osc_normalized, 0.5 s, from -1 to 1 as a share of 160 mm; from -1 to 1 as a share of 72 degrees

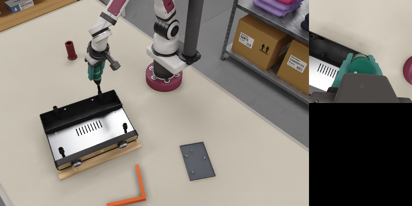R 321 -45 200, 2 -32 -95, -100 -6 0, 35. Camera 692 695 970, -44 -48 -76, -75 66 1

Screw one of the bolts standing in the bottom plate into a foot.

[0.000, 0.000, 0.000, 0.000, 0.000, 0.000, 1.00]
